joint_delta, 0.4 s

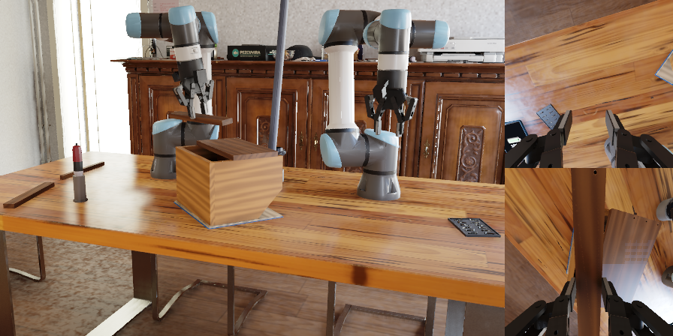R joints 21 5 88 88 82 141, 472 -82 325, -13 10 -99, -85 50 16, 36. L joints -26 -12 107 95 90 -41, 481 479 302, 0 0 -100, -26 -97 0, 49. Camera 1868 603 491, -92 -33 -22, -34 94 0

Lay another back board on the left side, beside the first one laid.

R524519471501496638492 L500500500500499500500
